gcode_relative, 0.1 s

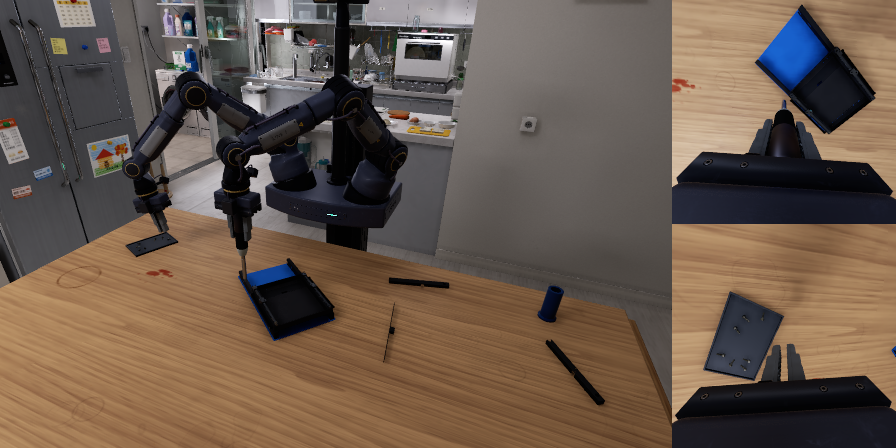R 402 -480 75, -4 23 -97, -13 96 24, 8. L 543 -55 218, -1 -1 -100, 1 100 -1, 32. Base. Camera 1301 503 723, -83 -32 -46, -37 93 3

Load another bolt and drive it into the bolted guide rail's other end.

T1 G91 G1 X-2.6 Y-15.8 Z-4.5 A-3.4 B-1.1 C4.6 S9.2
T2 G91 G1 X0.0 Y0.0 Z0.0 A0.0 B0.0 C0.0 S0.1
